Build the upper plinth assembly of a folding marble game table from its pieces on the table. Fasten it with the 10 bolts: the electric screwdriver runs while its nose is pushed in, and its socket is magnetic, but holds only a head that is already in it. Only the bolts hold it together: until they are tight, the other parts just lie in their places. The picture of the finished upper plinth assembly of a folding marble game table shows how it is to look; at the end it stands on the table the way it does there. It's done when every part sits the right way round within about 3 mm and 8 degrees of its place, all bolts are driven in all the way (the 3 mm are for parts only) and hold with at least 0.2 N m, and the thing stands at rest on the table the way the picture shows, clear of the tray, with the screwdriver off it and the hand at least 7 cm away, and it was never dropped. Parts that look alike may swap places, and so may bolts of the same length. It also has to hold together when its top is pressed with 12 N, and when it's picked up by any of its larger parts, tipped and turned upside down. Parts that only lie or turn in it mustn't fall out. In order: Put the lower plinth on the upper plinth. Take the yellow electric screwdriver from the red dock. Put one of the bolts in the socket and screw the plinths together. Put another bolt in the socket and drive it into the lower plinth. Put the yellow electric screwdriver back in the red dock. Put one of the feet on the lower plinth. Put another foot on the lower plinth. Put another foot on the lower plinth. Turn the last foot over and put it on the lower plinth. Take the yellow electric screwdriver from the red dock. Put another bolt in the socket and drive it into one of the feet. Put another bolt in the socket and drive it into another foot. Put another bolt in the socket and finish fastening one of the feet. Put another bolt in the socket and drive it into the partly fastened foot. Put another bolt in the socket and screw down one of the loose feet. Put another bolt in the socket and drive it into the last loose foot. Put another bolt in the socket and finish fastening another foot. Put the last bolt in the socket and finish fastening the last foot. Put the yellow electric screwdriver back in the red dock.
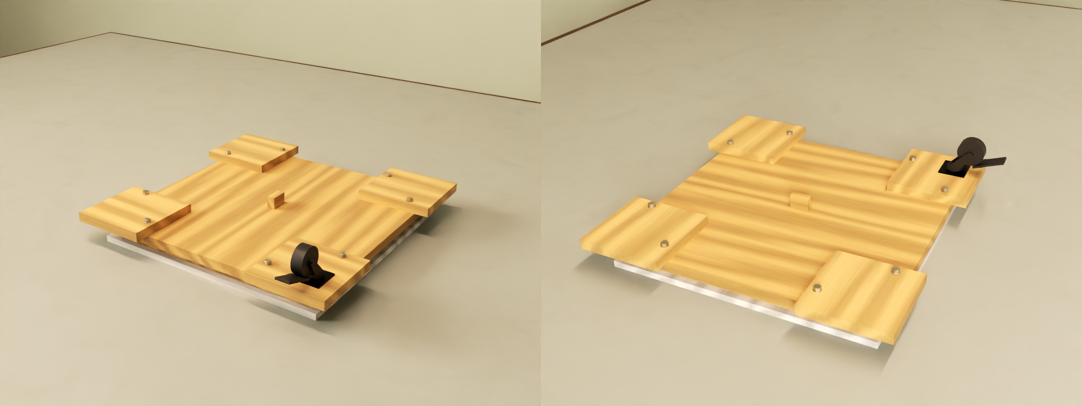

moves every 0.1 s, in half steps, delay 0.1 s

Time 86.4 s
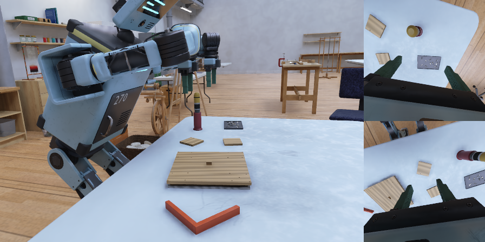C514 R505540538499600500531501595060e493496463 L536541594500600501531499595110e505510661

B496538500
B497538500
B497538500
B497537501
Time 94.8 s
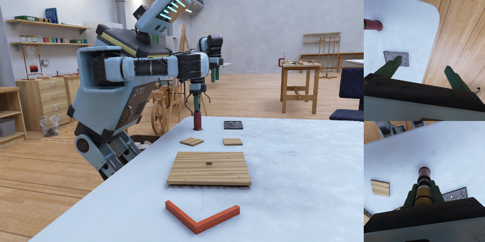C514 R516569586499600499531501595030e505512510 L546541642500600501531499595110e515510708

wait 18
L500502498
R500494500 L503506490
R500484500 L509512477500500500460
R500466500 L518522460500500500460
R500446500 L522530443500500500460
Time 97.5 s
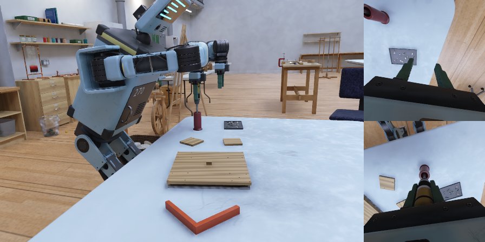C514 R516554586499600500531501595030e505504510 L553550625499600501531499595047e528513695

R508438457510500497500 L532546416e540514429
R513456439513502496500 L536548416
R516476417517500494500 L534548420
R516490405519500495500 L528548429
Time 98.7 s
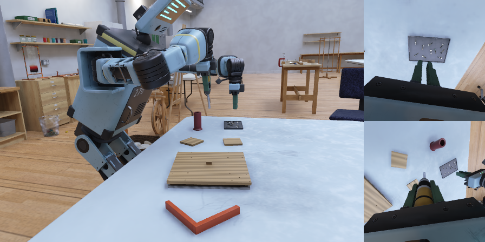C514 R526536535511593536529462588030e474512459 L565572593500600501531499595012e541523666

R516490413517502494500
R514492427515502494500
R511496449510500497500
R507496469506500499500
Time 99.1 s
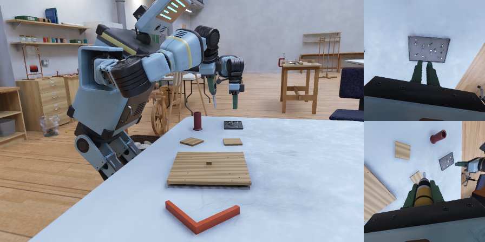C514 R529535516515586548527449582030e461516450 L565572593500600501531499595012e541523666

R504498484
hold
hold
hold
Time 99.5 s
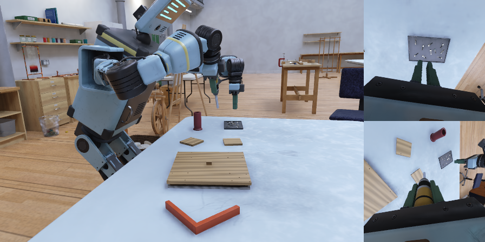C514 R530534512516585551527447580030e459517449 L565572593500600501531499595012e541523666

hold
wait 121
L500504500
L498512498
L497526495500502500497
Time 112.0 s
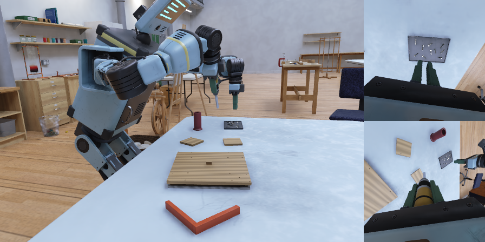C514 R530534512516585551527447580030e459517449 L565573593500600501531499595012e541523666

L495540493500502500506
L495548493e499518496
L495550493
L497546493
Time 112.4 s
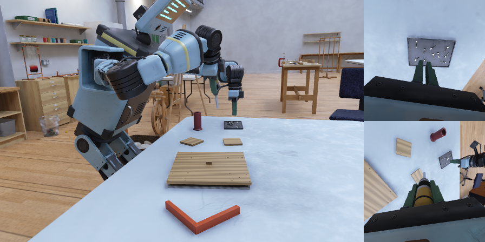C514 R530535512516585551527447580030e459517449 L564582592500600501532499595008e540527665

L499534496
L500522498
L500510500
hold
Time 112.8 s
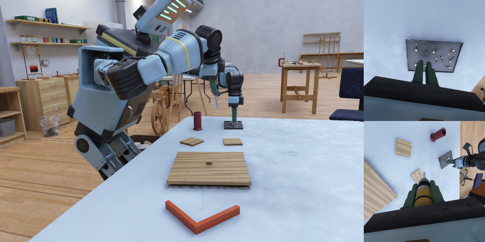C514 R530534512516585551527447580030e459517449 L564588591500600501532499595008e540530664

hold
hold
L500500500
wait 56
L496504499
L494510501
L490518503498498500500
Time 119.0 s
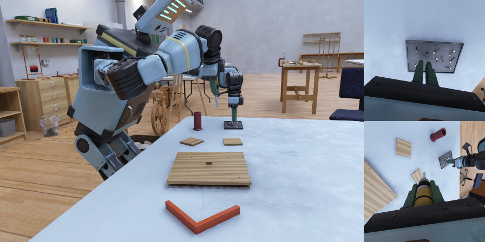C514 R530534512516585551527447580030e459517449 L564589591500600501532499595008e540531664

L489522505
L492520503
L496514501
hold
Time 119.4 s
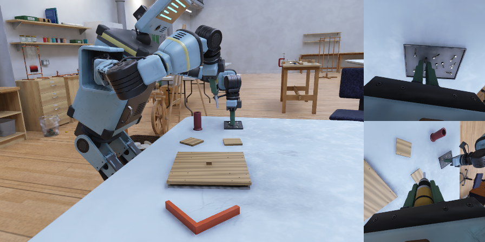C514 R530534512516585551527447580030e459517449 L562593592501600500531500595008e539533666

hold
L500500500
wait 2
L500502500
L500506500
L500508502
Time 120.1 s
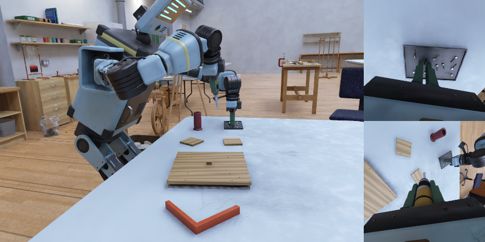C514 R530534512516585551527447580030e459517449 L562594592500600500531500595008e539533666

L500510500
L502510500
L500500500
hold
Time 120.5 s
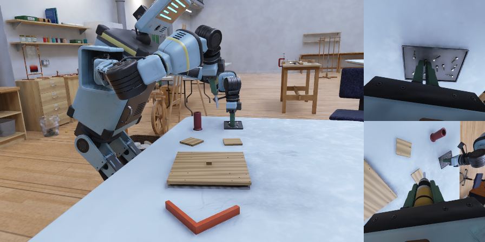C514 R530534512516585551527447580030e459517449 L562595592500600500531500595008e539534666

hold
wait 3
L500500500500500500492
hold
hold
